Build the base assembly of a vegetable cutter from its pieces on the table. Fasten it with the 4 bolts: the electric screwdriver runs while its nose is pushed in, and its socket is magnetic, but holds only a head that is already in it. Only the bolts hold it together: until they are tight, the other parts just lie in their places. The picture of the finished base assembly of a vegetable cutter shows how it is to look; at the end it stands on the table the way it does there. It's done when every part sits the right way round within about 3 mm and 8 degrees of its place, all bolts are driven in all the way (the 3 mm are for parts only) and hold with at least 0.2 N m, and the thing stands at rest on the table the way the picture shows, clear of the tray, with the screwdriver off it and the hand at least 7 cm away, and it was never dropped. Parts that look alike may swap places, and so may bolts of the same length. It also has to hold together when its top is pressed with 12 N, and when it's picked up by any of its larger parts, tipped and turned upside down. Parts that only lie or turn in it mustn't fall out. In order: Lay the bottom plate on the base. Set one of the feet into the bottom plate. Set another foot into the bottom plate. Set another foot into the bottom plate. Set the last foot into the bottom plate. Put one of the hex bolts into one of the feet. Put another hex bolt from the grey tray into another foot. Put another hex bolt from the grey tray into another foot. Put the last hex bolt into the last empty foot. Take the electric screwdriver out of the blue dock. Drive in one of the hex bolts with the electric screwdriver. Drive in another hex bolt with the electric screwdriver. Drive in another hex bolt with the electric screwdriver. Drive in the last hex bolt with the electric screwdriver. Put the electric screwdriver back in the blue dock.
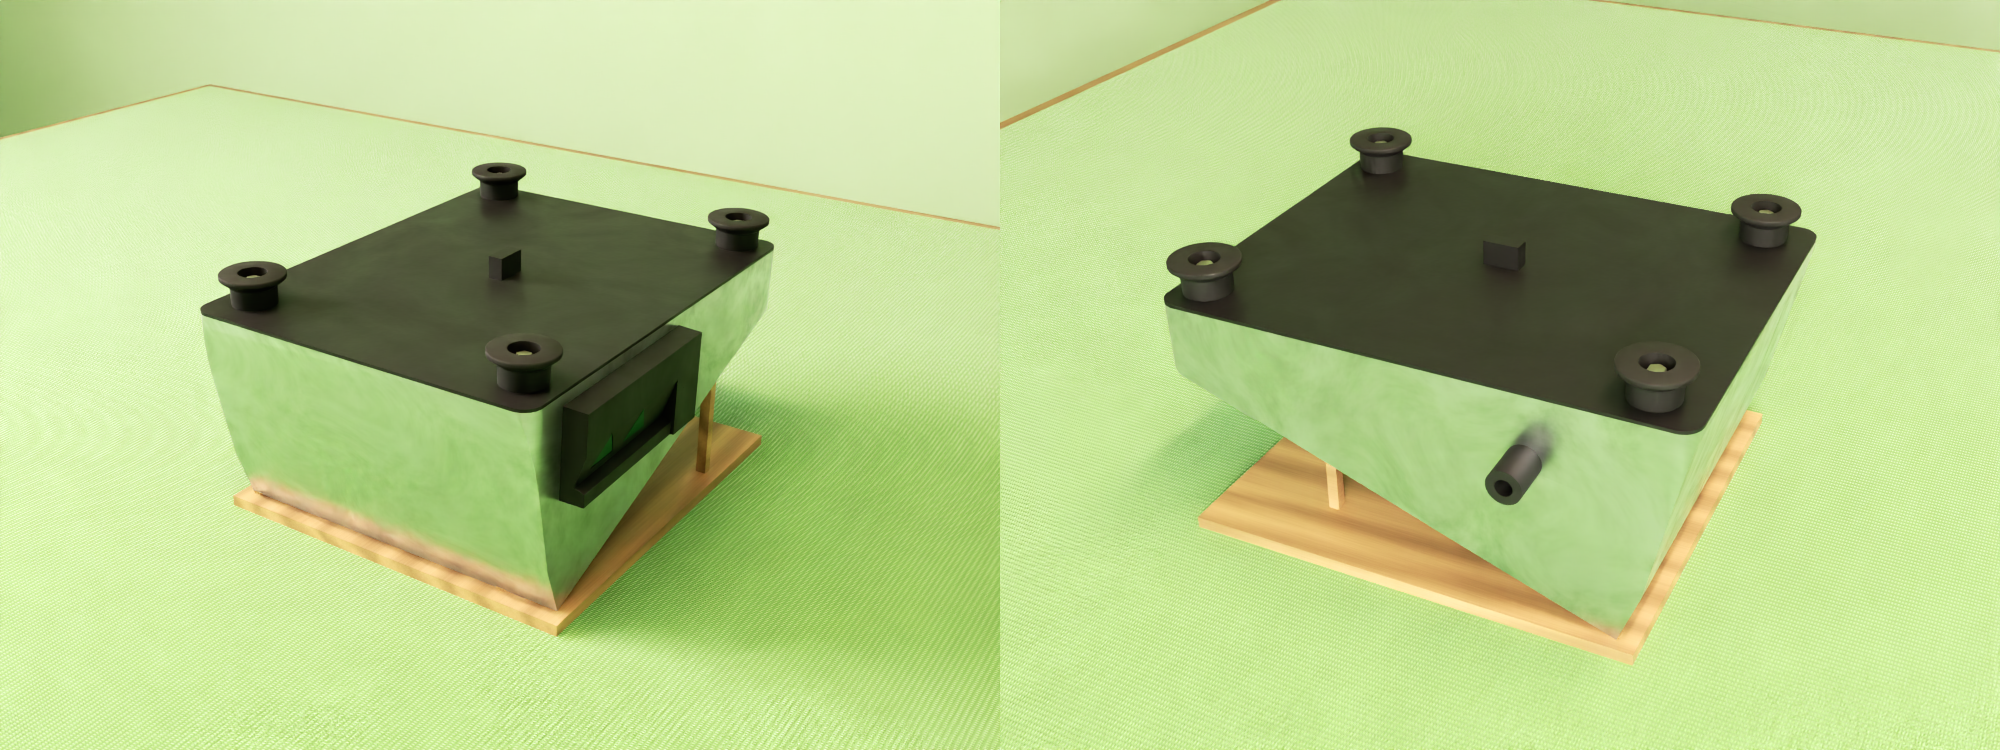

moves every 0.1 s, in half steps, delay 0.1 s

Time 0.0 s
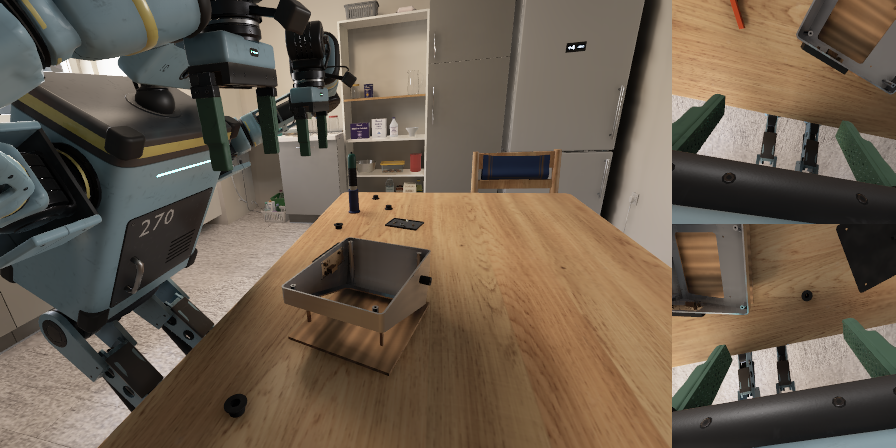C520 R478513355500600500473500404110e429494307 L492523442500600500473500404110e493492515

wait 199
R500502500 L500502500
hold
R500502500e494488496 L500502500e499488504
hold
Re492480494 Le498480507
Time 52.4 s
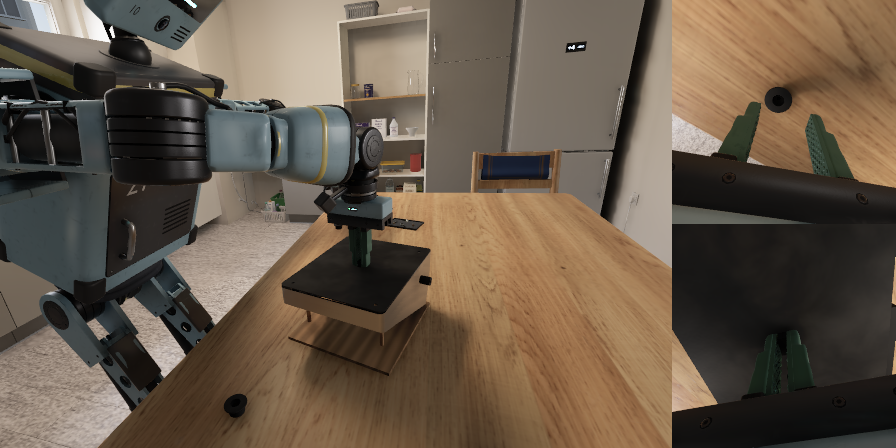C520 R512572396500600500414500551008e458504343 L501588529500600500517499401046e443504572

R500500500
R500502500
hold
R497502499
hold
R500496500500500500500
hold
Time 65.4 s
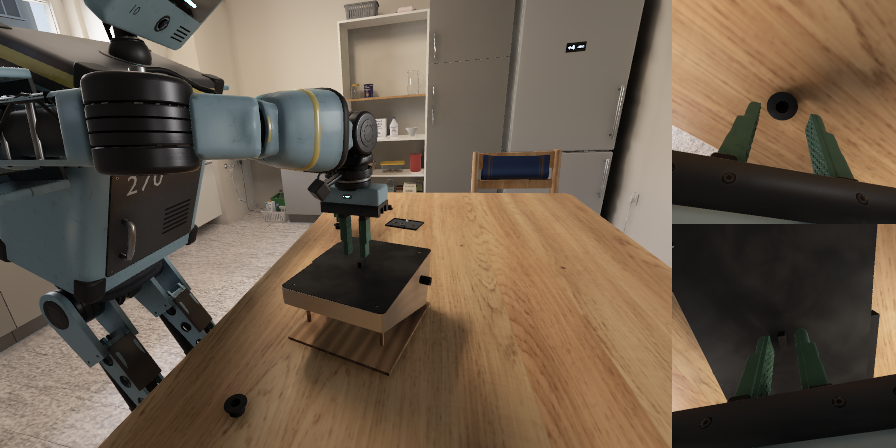C520 R509564393500600500411500545023e457501339 L500595530500600499517499401046e444505572

R440466442500474500500 L498528501
R433484434501472502500 L498518501
R430500431501470502500 L500510500
R429512429501470502500 L500506500
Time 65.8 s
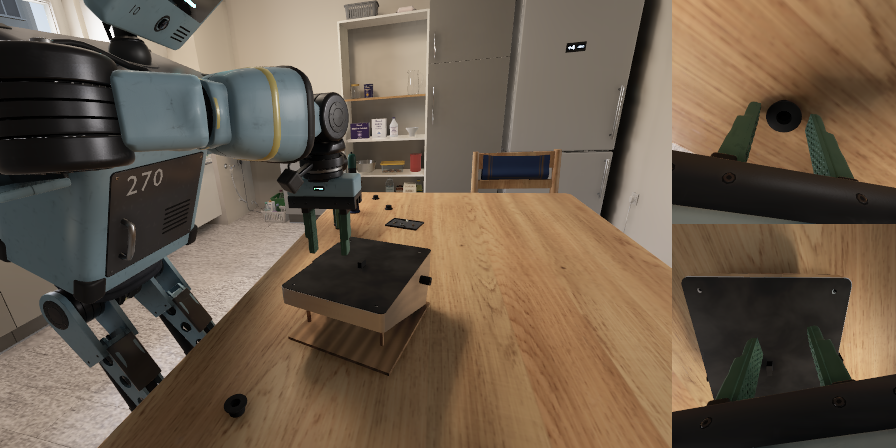C520 R494558379500600500403500524046e445497320 L500600531500600499517499401046e447506571

R429520429499472503500
R430528431498472501500e432506437 L500500500500500500483
R430536431500472500500
R432542432501472502500
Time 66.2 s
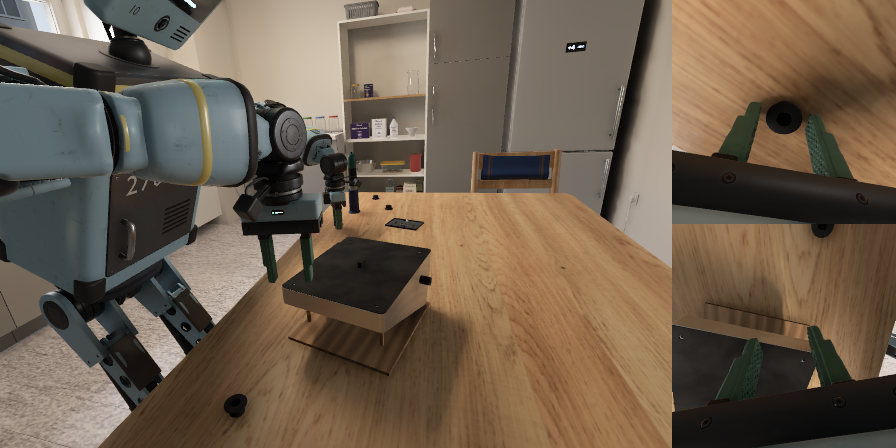C520 R479564364501600500400501503046e429499305 L500601531500600499517499401033e447506571

R435550436499472503500
R442556442500472500500
R446564447500472500500
R453566455500474500500
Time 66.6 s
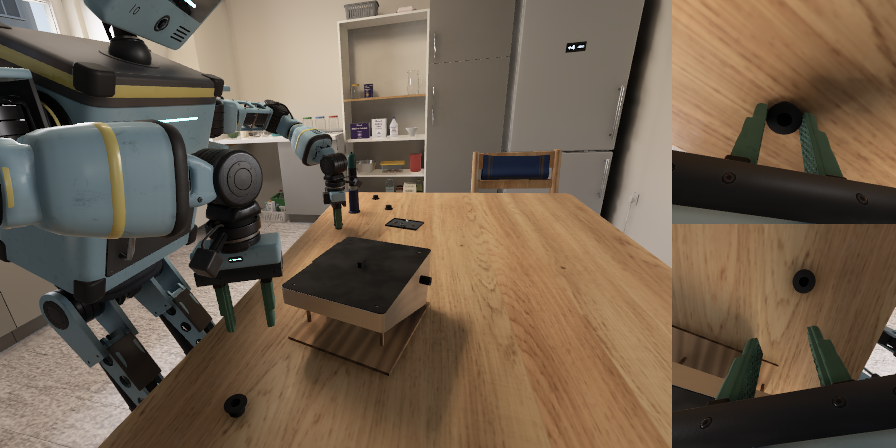C520 R468574352500600500401500484046e417503298 L500601531500600499517499401032e447506571

R463562466500478500500e463516485
R475552477500482500500
R487536487498488501500
R495520493498494501500
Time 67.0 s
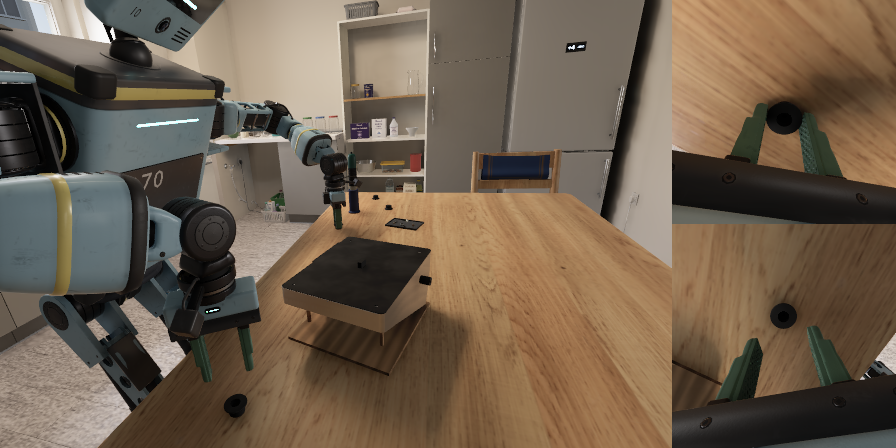C520 R461586345500600500405500469046e408507294 L500600531500600499517499401032e447507571

hold
R500502500
hold
hold
R500500500
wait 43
L502494499
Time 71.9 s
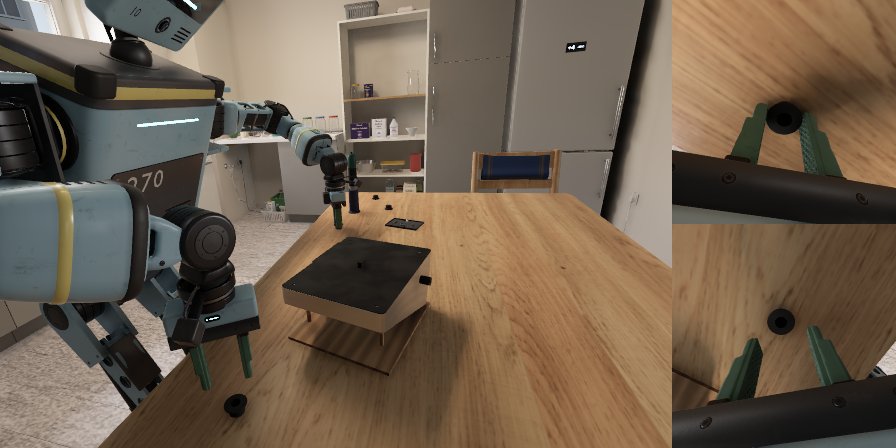C520 R460588345500600500405500467046e408508294 L500601531500600499517499401032e447507571

L501488496
L502476482
L504464469
L506454449
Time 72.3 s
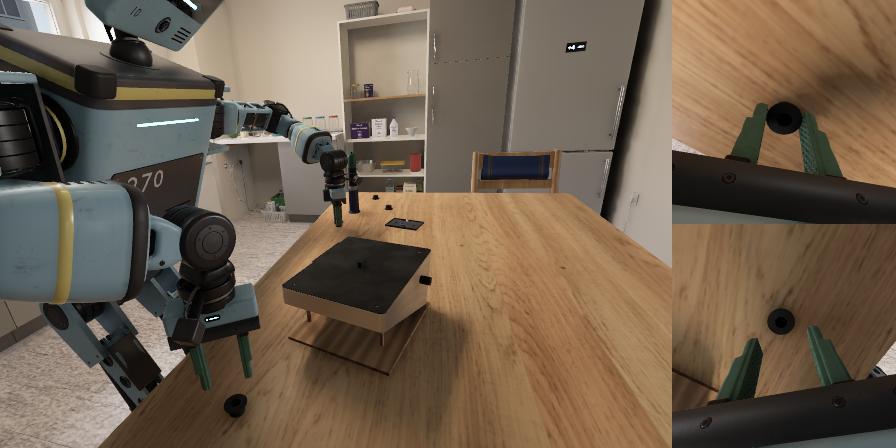C520 R460588345500600500405500467046e408508294 L500597528500600499517499401032e446506571

L507448430
L510450414e547494477
L512454405
L512458401
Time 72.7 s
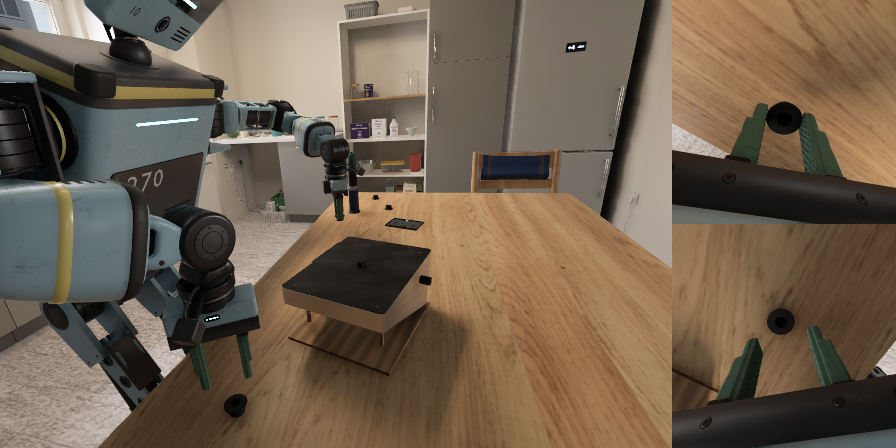C520 R460588345500600500405500467046e408507294 L503585510500600500517499401032e456505566

L511462399
L513462396
L511464399e572492439
L511466399
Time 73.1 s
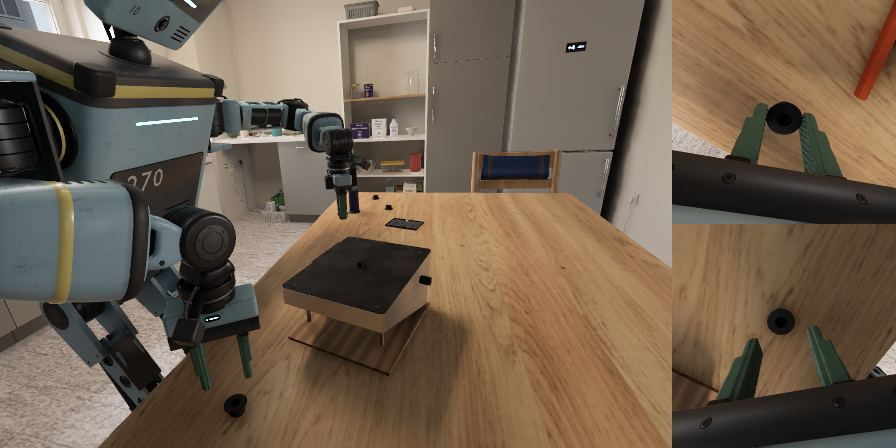C520 R460588345500600500405500467046e408508294 L505577488500600500517500401032e471505555

L511468399
L513470396
L515472395
L515474395e554488411
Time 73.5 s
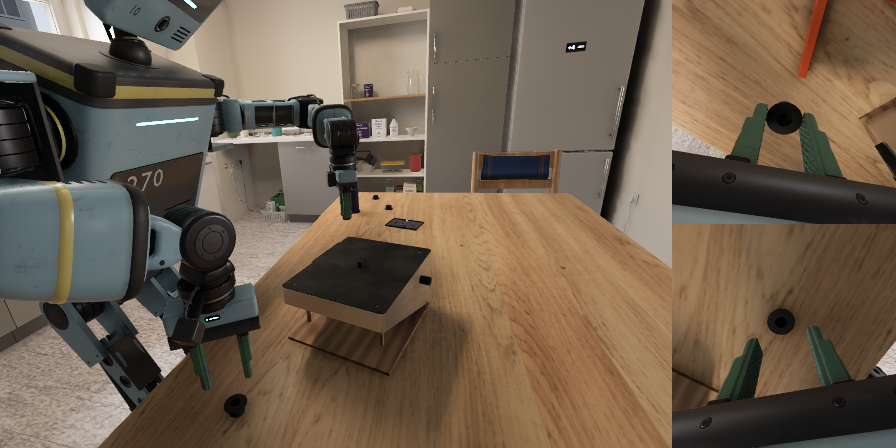C520 R460588345500600500405500467046e408508294 L508570466500600500517500401032e485504539

L513476396
L513480396
L511486397
L509492404e526496411
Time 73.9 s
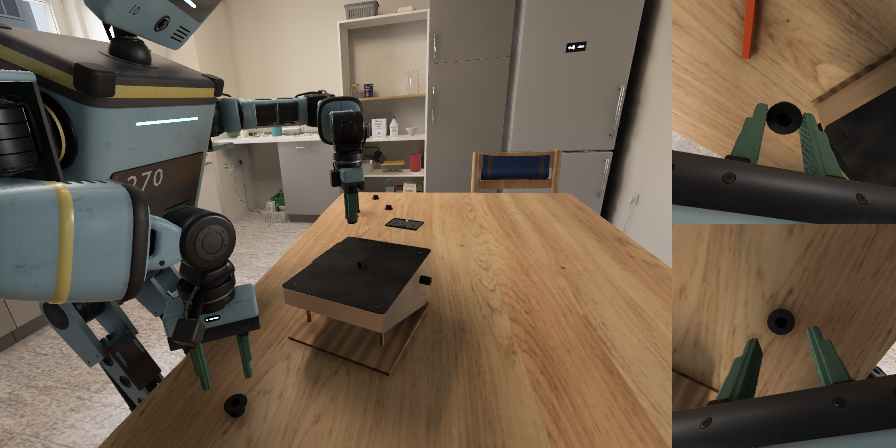C520 R460588345500600500405500467046e408508294 L510566446500600500517500401032e492502524

L507498417
L507504440
L505508460
L504506480
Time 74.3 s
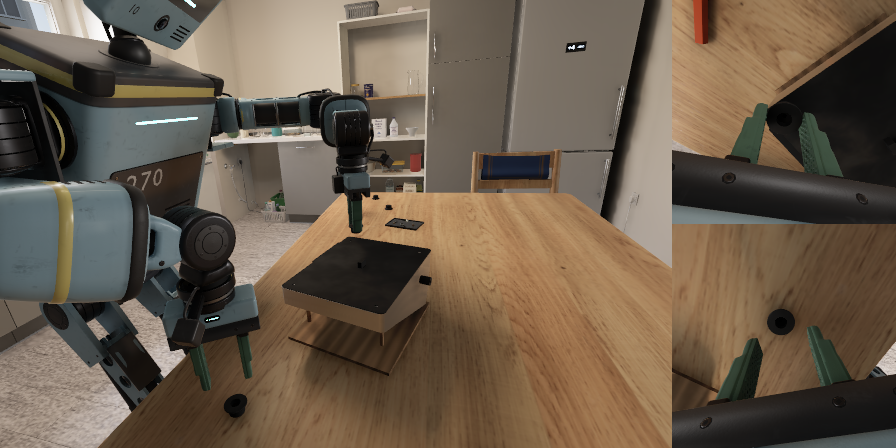C520 R460588345500600500405500467046e408507294 L512566429500600500517500401032e497503505

L502502493
hold
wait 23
L497502499
L496502499
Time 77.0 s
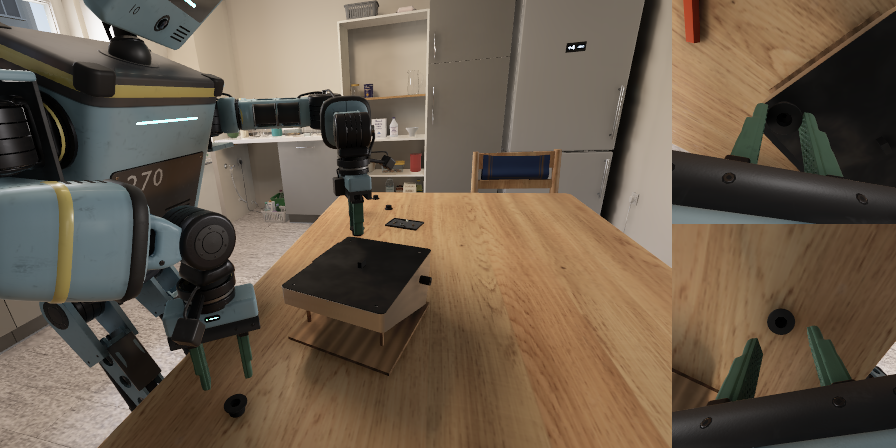C520 R460588345500600500405500467046e408507294 L512567428500600499517499401032e497503504

L492504501
L491506499
L491506499
L491506499
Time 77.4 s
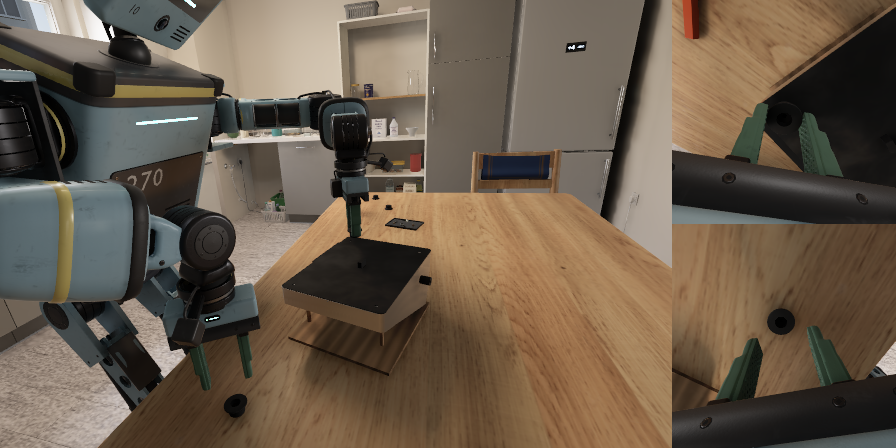C520 R460588345500600500405500467046e408507294 L510568428500600499517499401032e497504504

L491506499
L489506499
L491504499
L494504500
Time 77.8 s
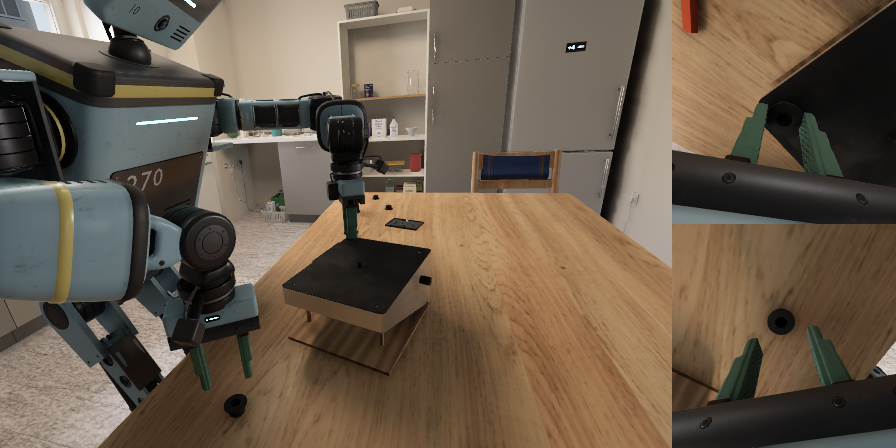C520 R460588345500600500405500467046e408507294 L508569428500600499517499401032e497504504

L496506499
L498506501
L501504502
L503504501
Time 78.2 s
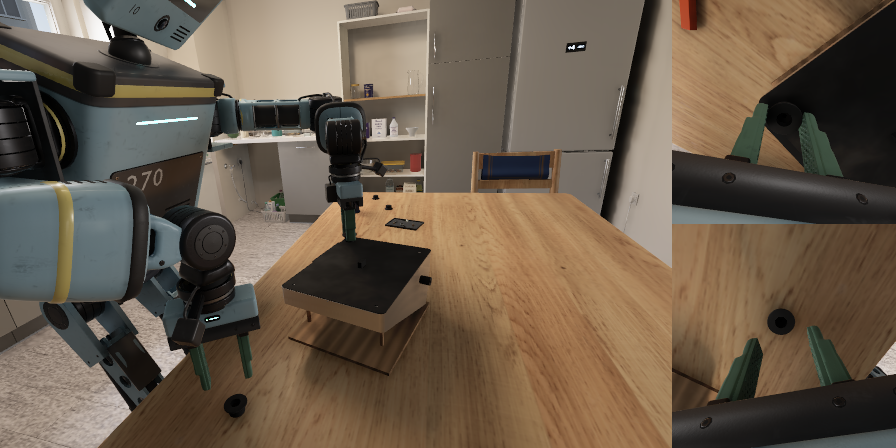C520 R460588345500600500405500467046e408507294 L508570428500600499517499401032e497505504

L503506501
L502506499
L500500500
hold
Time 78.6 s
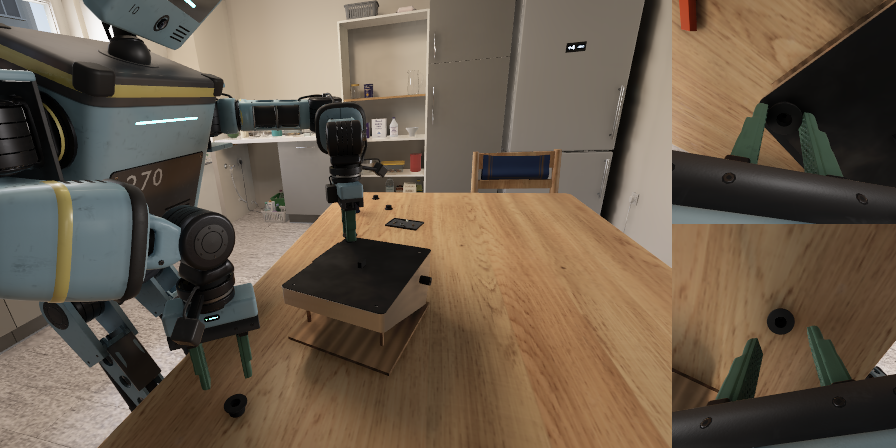C520 R460588345500600500405500467046e408507294 L508570428500600499517499401032e497505504

hold
hold
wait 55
L500500500500500500514
L500500500500500500509
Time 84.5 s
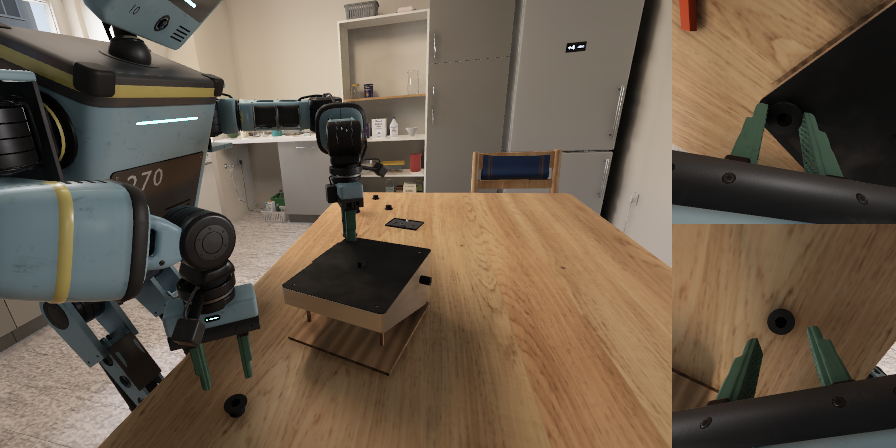C520 R460588345500600500405500467046e408507294 L508570428500600499517499401034e497505504

hold
hold
hold
R500506500 L500494500
R502514499 L501488502500502500500
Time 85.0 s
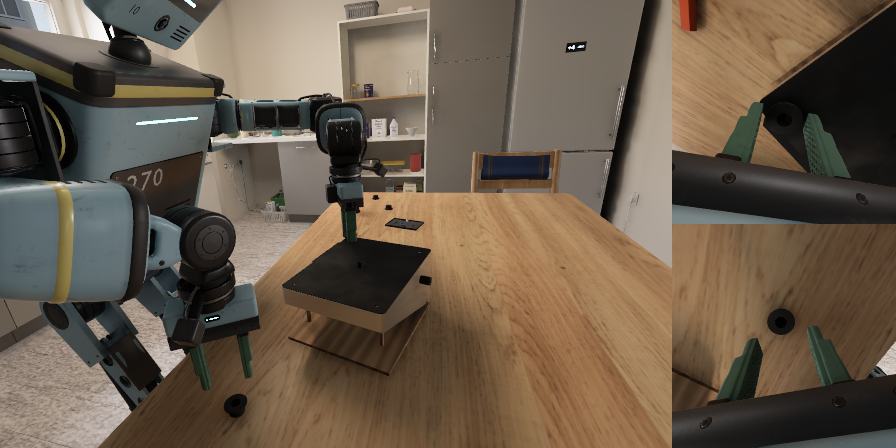C520 R460588345500600500405500467046e408508294 L508570428500600499517499401041e497505504

R502522499 L499476515500508500500
R502530499 L498466530500514500500
R503534501 L495458553500520500500
R504536501 L491456571500526500500
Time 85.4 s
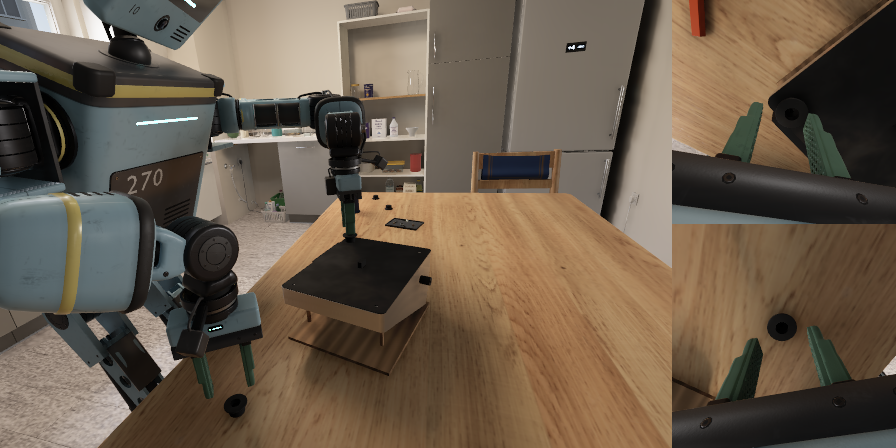C520 R461593345500600500405500467046e409509295 L508565431500600499511499401041e496503508

R502532499 L490462586500530500500
R500524500 L491470596503534501500e470480591
R500516500 L491474603503536501500
R500510500 L490480605500534500500
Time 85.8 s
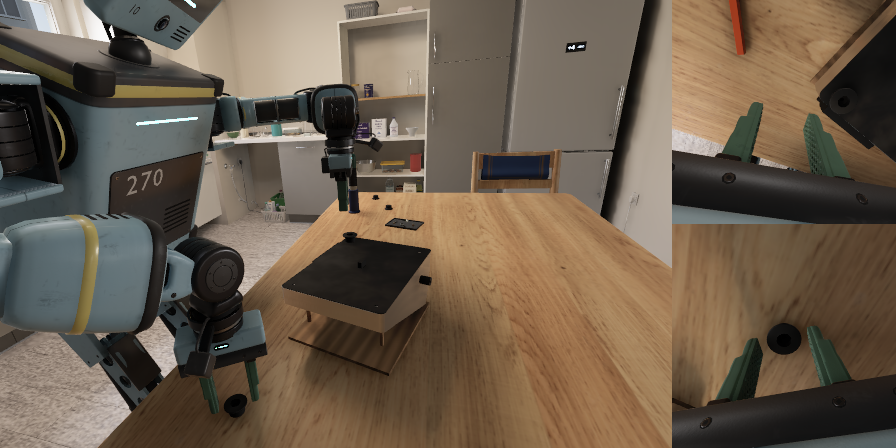C520 R461600345500600500405500467046e411513296 L505557452500600500486500401041e489498530

L490482605500534500500
R500502500500500500483 L490486605503534501500
L490488592503532501500e441494573
L491490579501526502500
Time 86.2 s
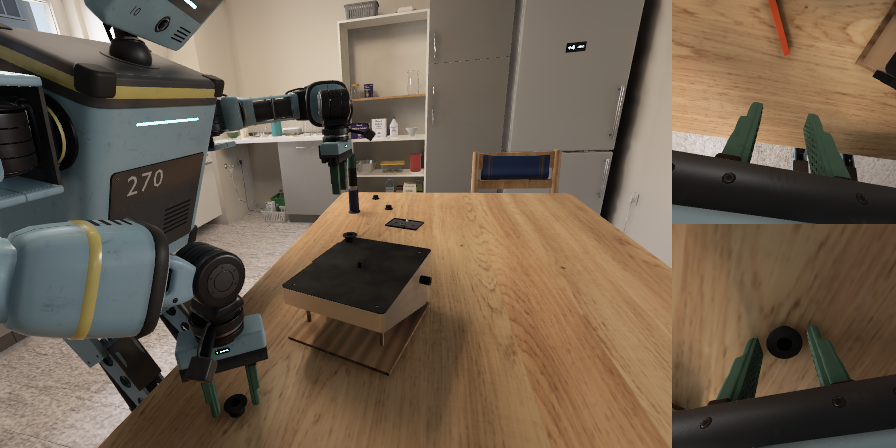C520 R461601345500600500405500467033e411513296 L503553474500600500462500408041e477498549

L495494559500520500500
L495502540501512502500
L498496520502506499500
hold
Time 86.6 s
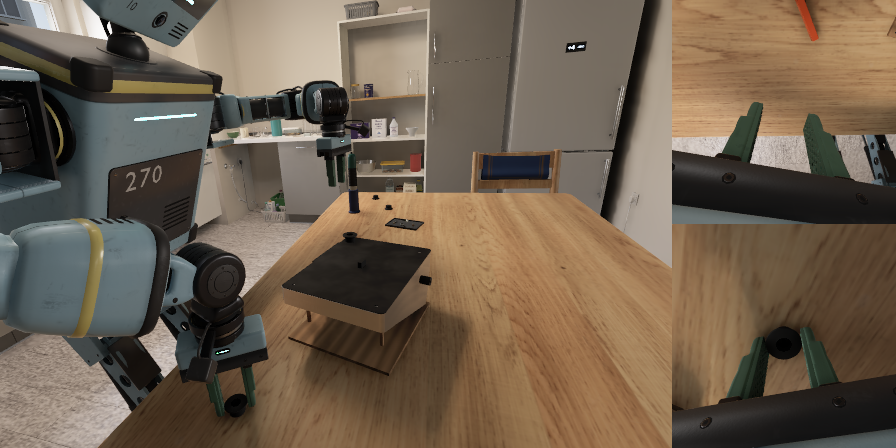C520 R461601345500600500405500467033e411512297 L502552485500600499450499413041e470498556

L500500500500500500500
hold
hold
hold
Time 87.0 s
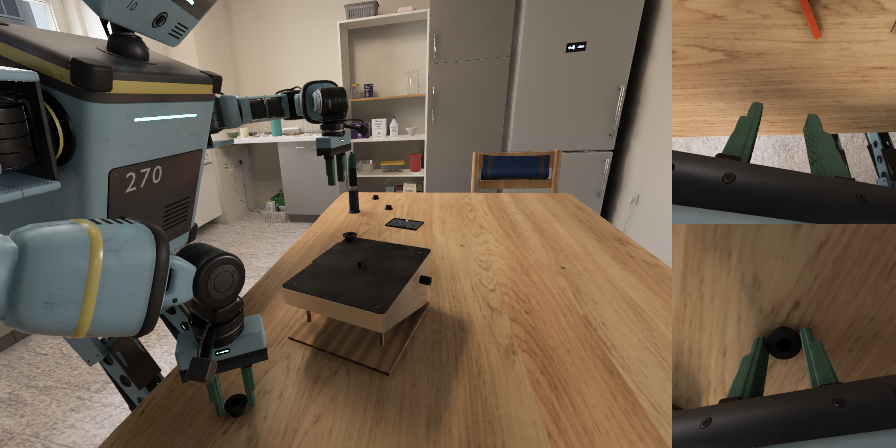C520 R461601345500600500405500467033e411512297 L502552486500600500450500414041e470498556

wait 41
R500496500
R500488500
R504474501
R511458502
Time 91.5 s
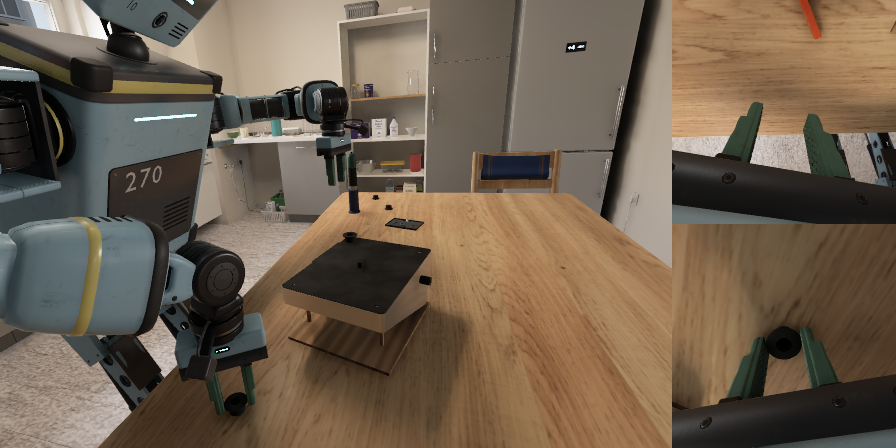C520 R461600345500600500405500467033e411512296 L502552486500600500450500414041e470498556

R523440507
R537428508
R553424511
R567426515
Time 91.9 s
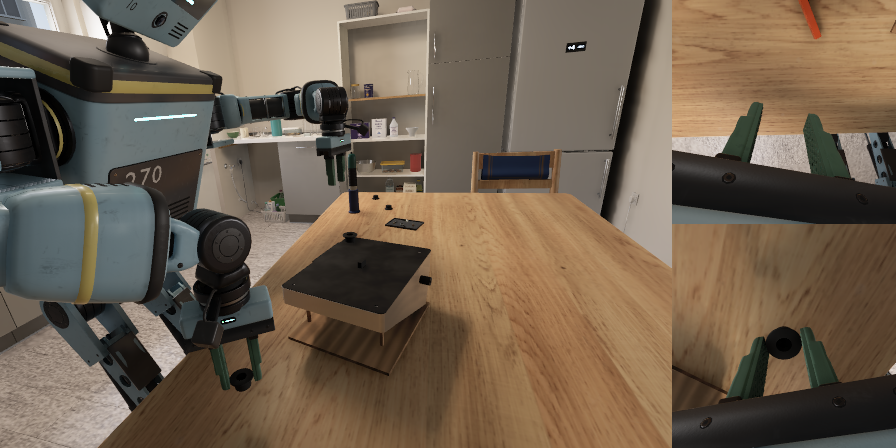C520 R466588346500600500405500467033e413507296 L502552486500600500450500414041e470498556

R578432517e556468527
R585440519
R589450520
R590458522 L500500500
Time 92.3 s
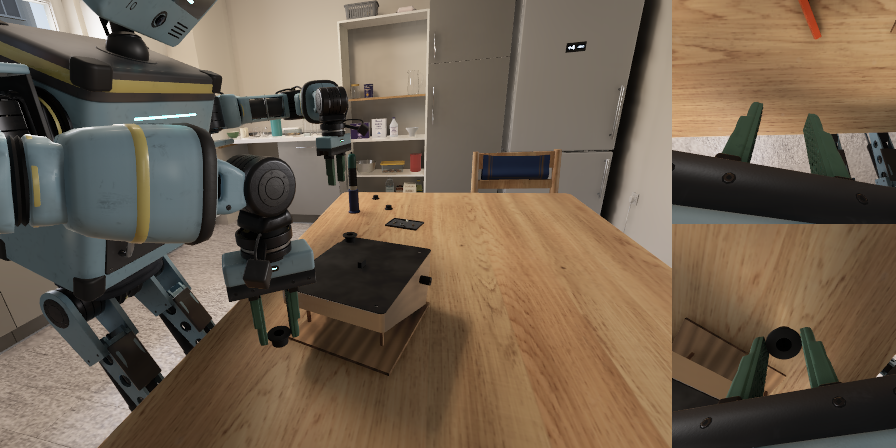C520 R484572350500600500405500467033e427501304 L502552486500600500450500414041e470498556

R594464522
R597474524
R591488524
R579500519
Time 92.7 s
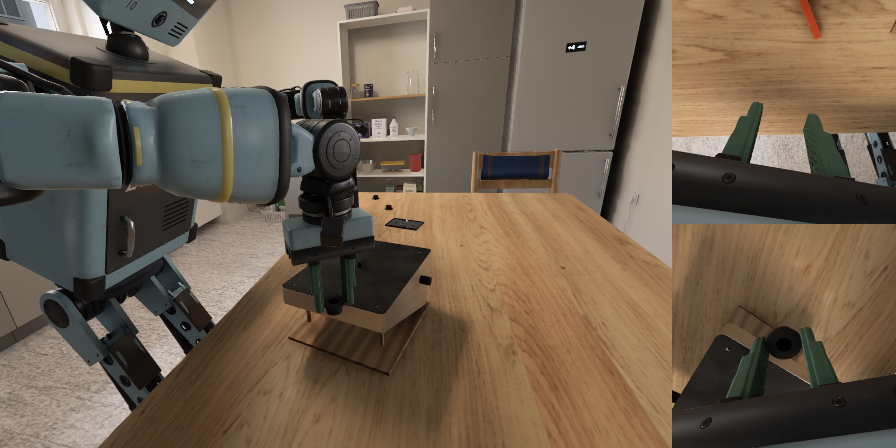C520 R502565354499600500405499467033e438499313 L502552486500600500450500414041e470497556

R558508514
R537512508 L500500500
R520512504
R508506499
